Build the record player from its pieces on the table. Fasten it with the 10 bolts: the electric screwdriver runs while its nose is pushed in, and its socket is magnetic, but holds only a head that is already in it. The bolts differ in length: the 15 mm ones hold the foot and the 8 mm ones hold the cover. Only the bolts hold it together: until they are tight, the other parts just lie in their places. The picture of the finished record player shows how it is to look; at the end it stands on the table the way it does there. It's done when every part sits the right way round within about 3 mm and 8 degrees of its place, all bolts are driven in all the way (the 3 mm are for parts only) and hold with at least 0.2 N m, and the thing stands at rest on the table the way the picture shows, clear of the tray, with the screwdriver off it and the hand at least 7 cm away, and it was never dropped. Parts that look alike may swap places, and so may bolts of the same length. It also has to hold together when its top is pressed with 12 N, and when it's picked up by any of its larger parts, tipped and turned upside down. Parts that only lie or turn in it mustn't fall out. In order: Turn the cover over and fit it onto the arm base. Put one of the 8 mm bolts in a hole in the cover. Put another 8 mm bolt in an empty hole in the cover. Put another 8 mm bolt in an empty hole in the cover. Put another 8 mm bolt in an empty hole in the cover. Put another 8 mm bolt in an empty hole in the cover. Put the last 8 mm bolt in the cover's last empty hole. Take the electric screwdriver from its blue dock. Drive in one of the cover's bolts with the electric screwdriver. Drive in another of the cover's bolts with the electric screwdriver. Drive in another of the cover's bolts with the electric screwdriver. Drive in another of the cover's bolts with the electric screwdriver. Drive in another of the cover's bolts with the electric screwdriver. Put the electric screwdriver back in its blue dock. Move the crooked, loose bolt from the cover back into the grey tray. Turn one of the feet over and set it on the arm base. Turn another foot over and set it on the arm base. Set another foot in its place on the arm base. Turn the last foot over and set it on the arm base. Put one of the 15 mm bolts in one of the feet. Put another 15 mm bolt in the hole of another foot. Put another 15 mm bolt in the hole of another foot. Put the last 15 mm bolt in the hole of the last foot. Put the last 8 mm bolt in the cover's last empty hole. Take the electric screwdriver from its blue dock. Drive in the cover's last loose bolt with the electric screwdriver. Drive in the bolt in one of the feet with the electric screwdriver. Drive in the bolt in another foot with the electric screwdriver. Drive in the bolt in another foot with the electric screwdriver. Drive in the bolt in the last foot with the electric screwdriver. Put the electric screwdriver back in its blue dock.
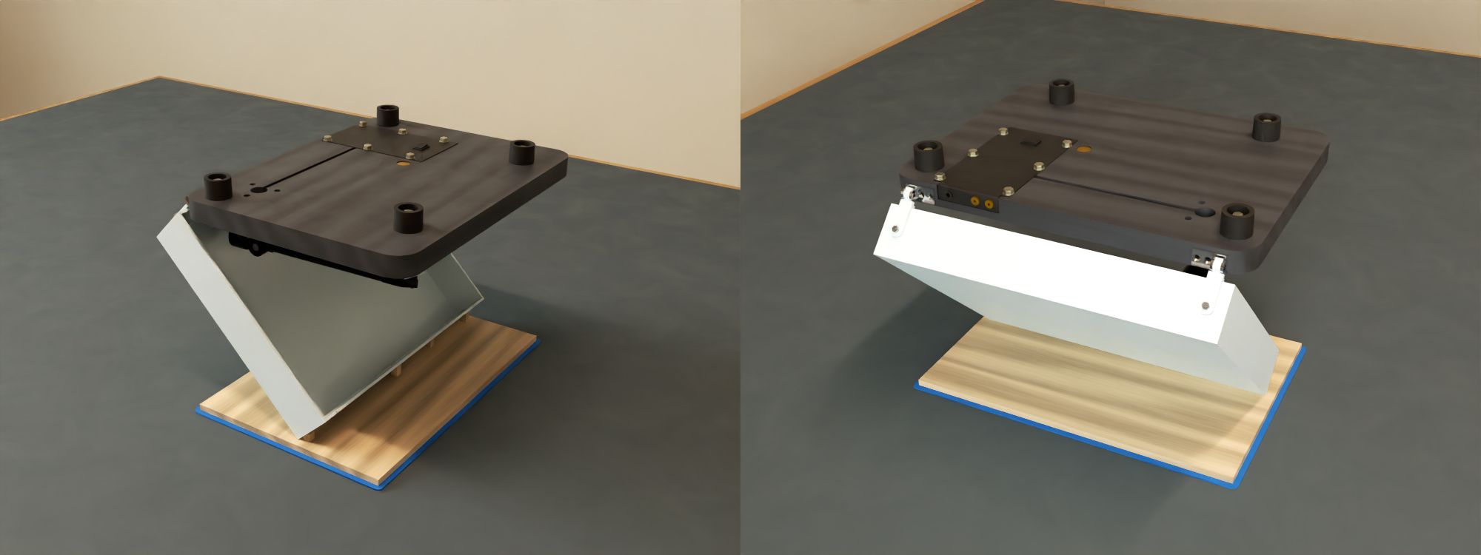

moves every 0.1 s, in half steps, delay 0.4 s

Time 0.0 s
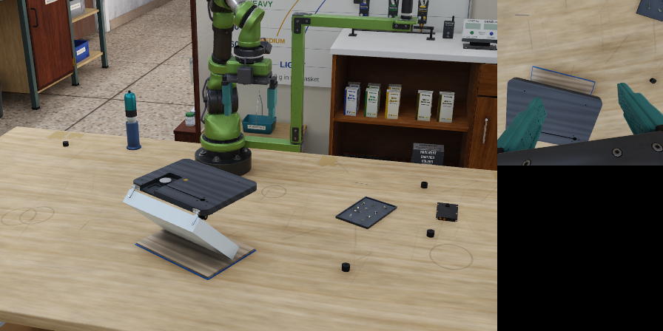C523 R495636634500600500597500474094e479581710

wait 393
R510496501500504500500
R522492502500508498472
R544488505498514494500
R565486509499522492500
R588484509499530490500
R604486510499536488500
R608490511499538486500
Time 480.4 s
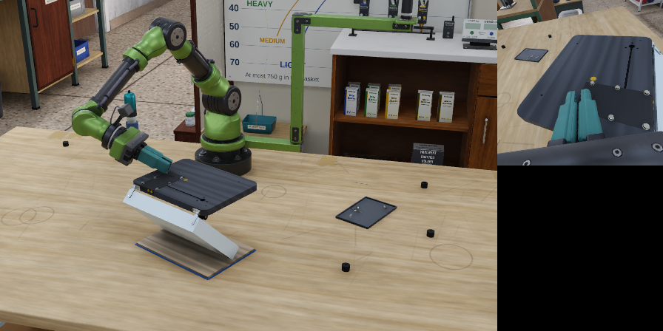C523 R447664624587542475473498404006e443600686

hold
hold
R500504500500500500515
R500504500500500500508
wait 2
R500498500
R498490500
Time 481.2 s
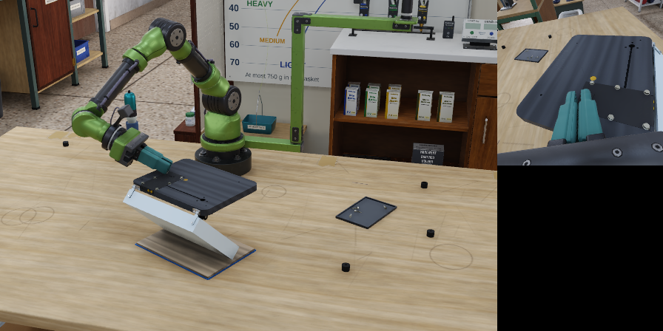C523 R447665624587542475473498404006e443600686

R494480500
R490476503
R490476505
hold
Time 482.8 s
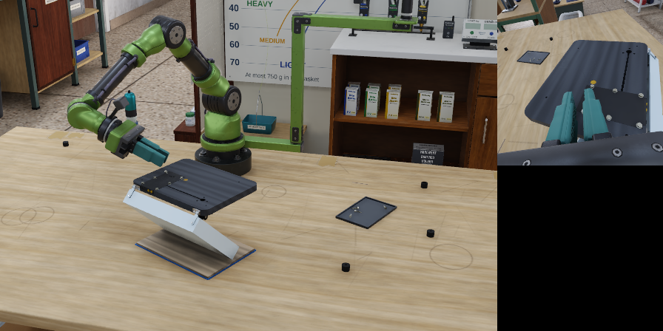C523 R445660625587542475473498404014e443599688

hold
hold
hold
hold
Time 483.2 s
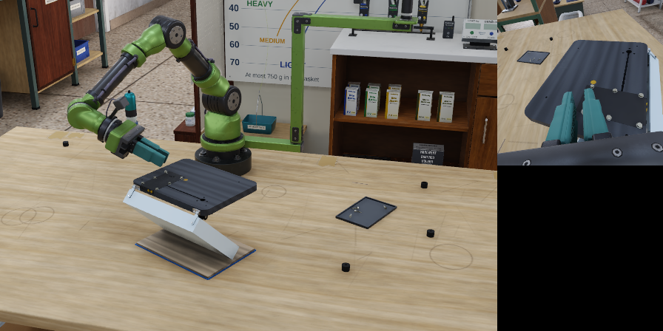C523 R445660625587542475473498404014e443599688

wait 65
R500498500500500502500
R502494500498498504500
R502490500491494507516
R502484498483490515500
R500482498474486522500
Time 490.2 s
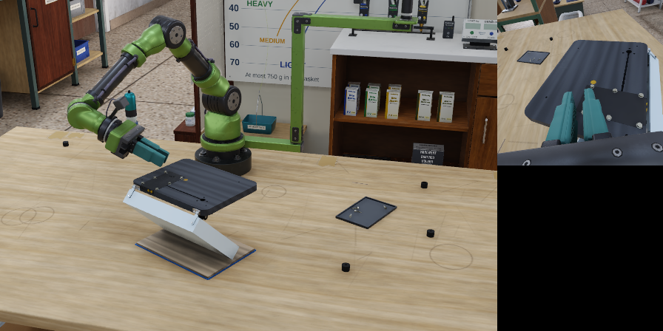C523 R445660625587542475473498404014e443599688

R502484500468478530500
R502488500463472535500
R502492500461470537500
R502494500461468537500
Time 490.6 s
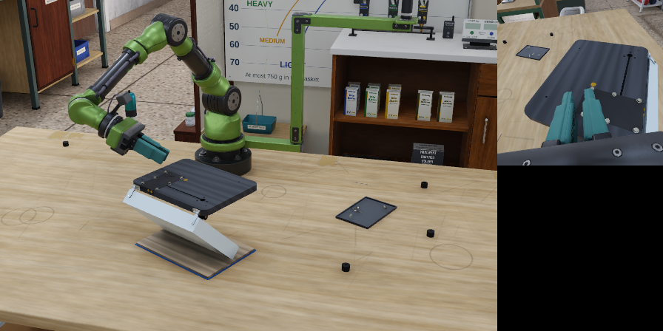C523 R446658625585546476477490403014e444597689

R502496500463464537500
R504498498465462537500
R504498498467462536500
R502500498469460536500
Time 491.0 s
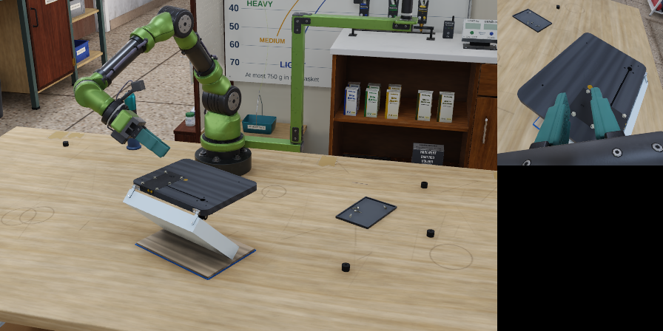C523 R446655625577560477502462408030e448593693

R500500500471458536500
R500500500473456536500
R502500500477454534500
R502502500479452534500
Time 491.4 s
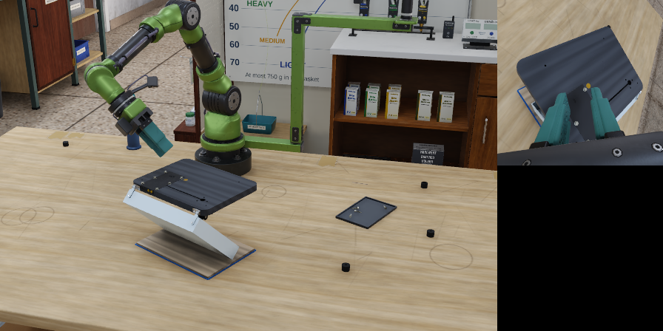C523 R447655624565573479538445426030e453589697

R502500500479452534500
R502502500481452533500
R502502500485450533500
R502502500487448533500
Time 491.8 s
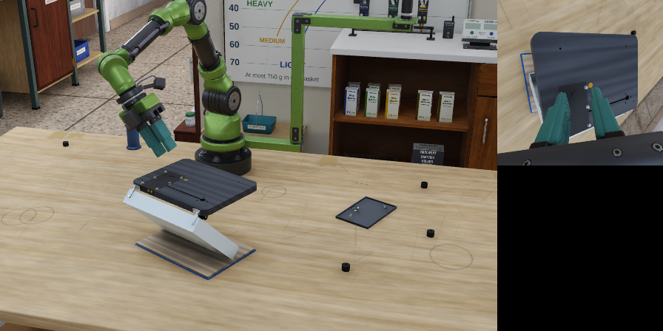C523 R447655624550585482573448456030e456587700

R500502500489446531500
R500502500491446531500
R500504500495446532500
R502504500498446530500
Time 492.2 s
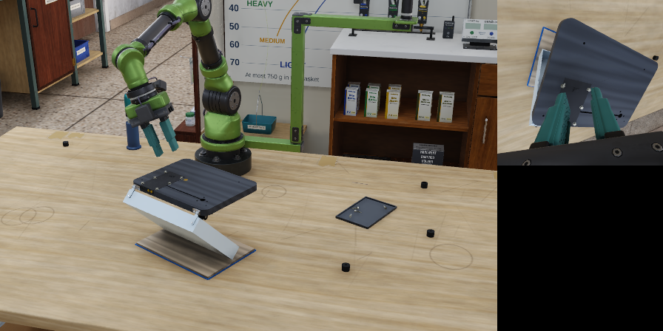C523 R447655624533593485594465494030e460585702

R502502500500446528500
R500502500502446528500
R500504500506444529500
R500504502508444529500
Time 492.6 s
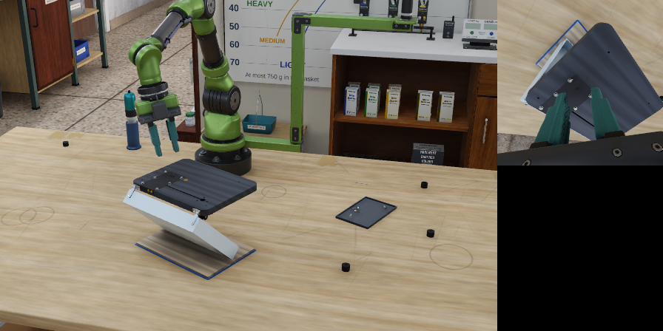C523 R447656624516598489593489535030e463584703

R502504500510446527500
R502504500512446527500
R500506500516446525500
R502506500518448524500
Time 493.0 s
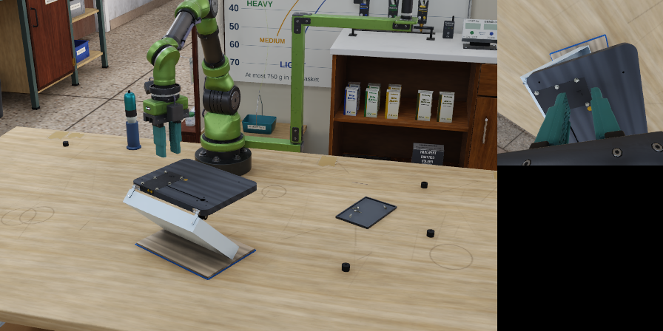C523 R447656624498600494571506570030e465584703

R502506500516454521500
R502506500515462517500
R500506500511474513500
R500506500506484506500
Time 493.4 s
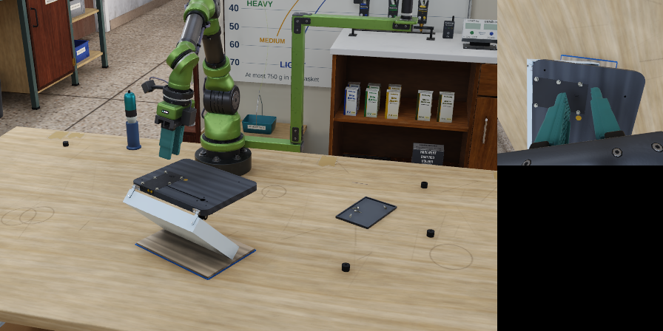C523 R448657625480598498535509593030e467584701

R500502500502494502500
hold
hold
R500500500500500500500
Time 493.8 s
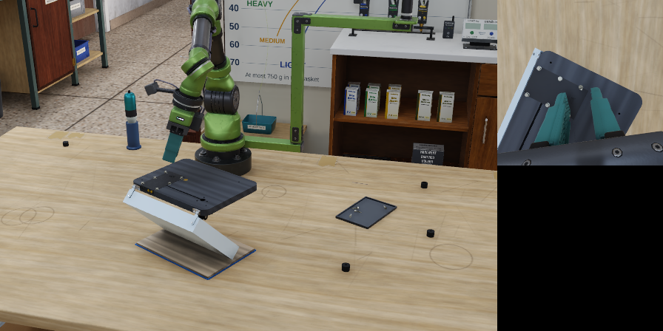C523 R448658624467594501506501600030e468585699

hold
hold
hold
hold
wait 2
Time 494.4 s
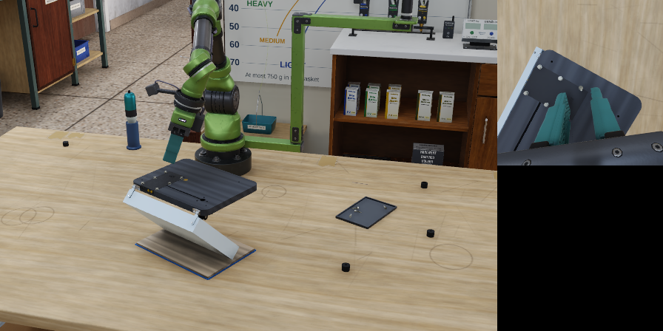C523 R448659624466594501503500600030e468585699

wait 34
R498502500500500500484
R496506500
R492510501500498500500
R484514501
R478518500500496500500
R478522500
R482522501500496500500
R488518499
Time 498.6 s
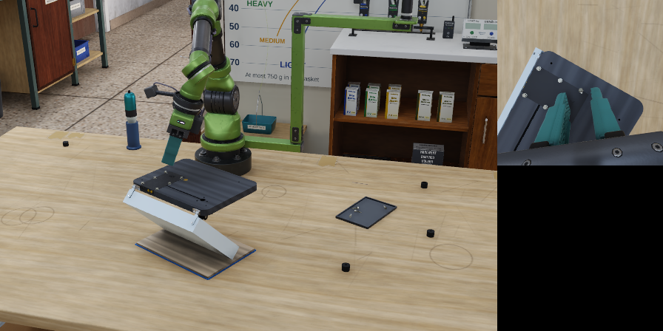C523 R447660625466594501502500600030e468585699

R492512499
R498510502
R500508502
hold
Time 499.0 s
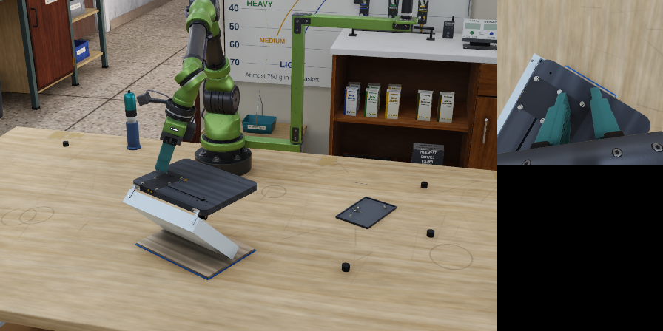C523 R442665625466594500499500600022e467586698

R500502498
hold
hold
hold
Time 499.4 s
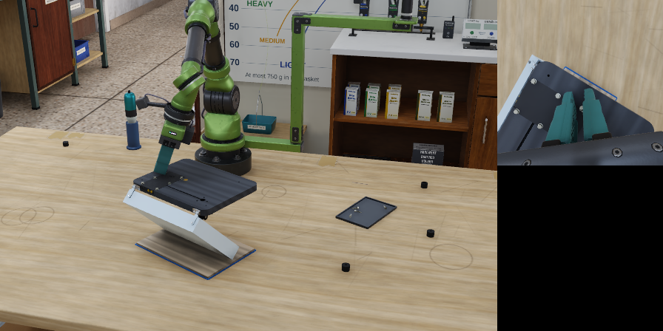C523 R442667625466594500499500600014e466586698

hold
hold
hold
hold
hold
R502500502
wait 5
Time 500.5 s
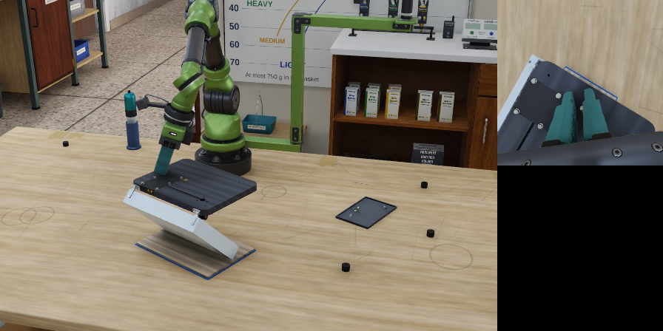C523 R442667625466594500499500600014e466586698

hold
R500500500500500500486
hold
hold
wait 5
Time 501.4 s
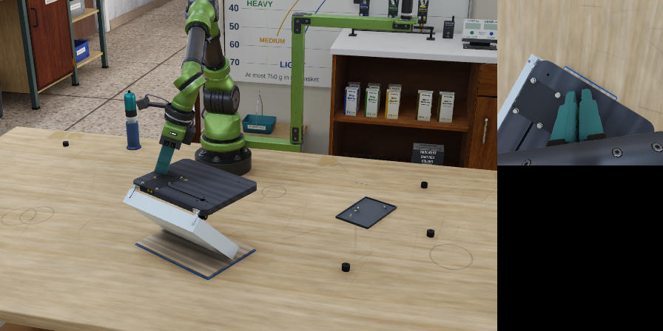C523 R442667625466594500499500600006e466586698

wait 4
R500498500500500502500
hold
R502500500500500504500
R502500500500500506500
R500498500499500508500
R500498500501500508500
R502498500501500510500
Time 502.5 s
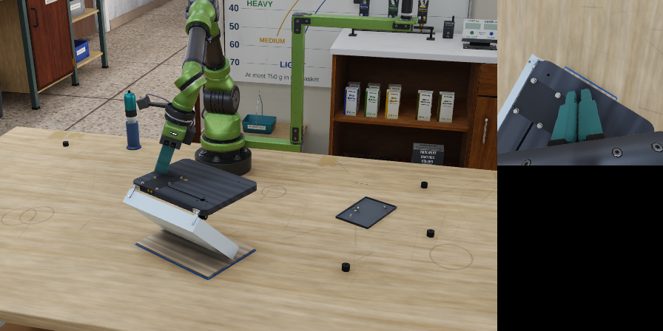C523 R442667625465594500499500600006e466586698

R502498500499500510500
R502500500499500510500
R502498500499500510500
R500498500501500510500
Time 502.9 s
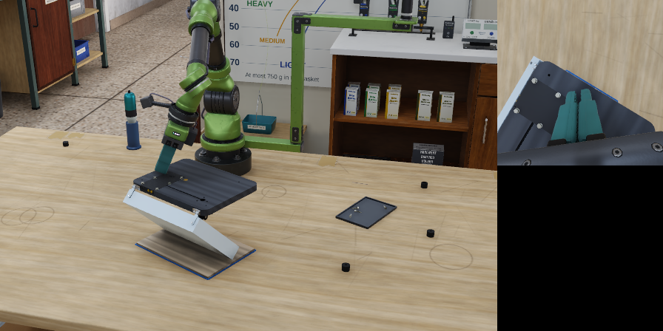C523 R442667625460592500499500600006e467586698

R500498500501500510500
R500498500499500510500
R502500500499500510500
R502500500499500510500
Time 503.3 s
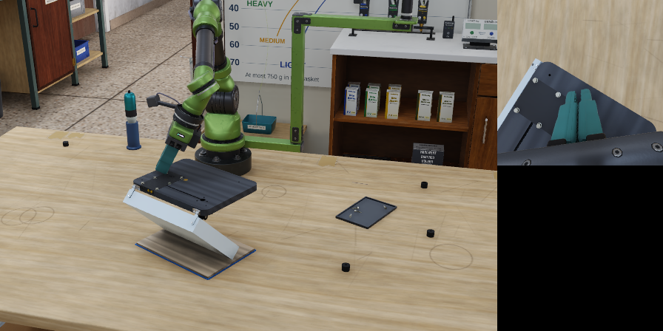C523 R442666625453588499499500600006e469586697

R502500500501500510500
R500498500
R500498500500500504500
hold
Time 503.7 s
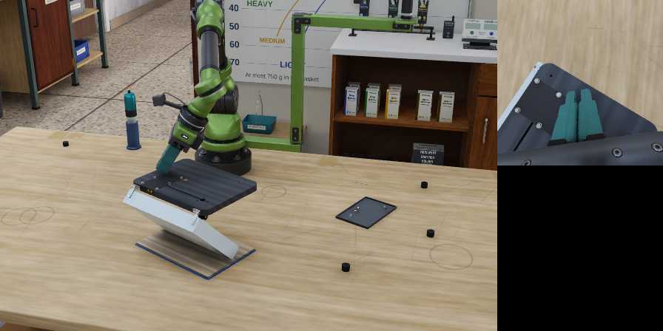C523 R443666625446584499499500600006e470586696

hold
hold
hold
hold
